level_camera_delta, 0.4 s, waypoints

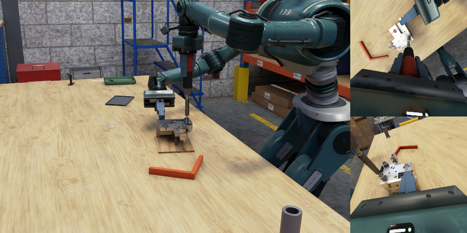R -42 422 1310, 13 37 -92, -99 0 -14, 0. L 45 265 1294, 0 100 0, 62 0 78, 31. Base. Camera 1267, 0 31 95, 100 -1 0

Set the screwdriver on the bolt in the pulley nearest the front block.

R500504500501500500500 L498511500500500500469
